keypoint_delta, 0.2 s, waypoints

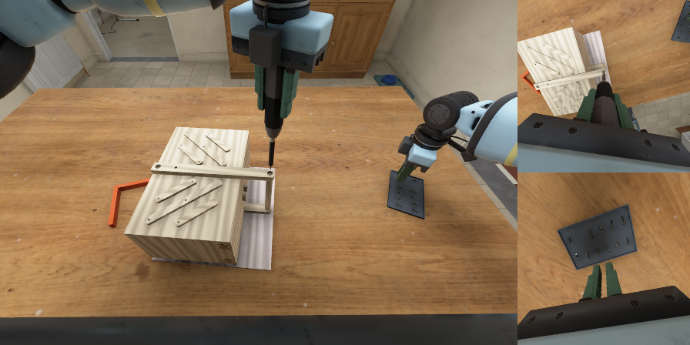R 408 485 379, 1 100 -4, -49 -3 -87, 10. L 25 198 293, 0 100 0, 86 0 -51, 29. Base. Camera 550, 0 78 62, 100 0 0

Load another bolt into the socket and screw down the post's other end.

R511516498497499514496501504 L499499500475500515526500485
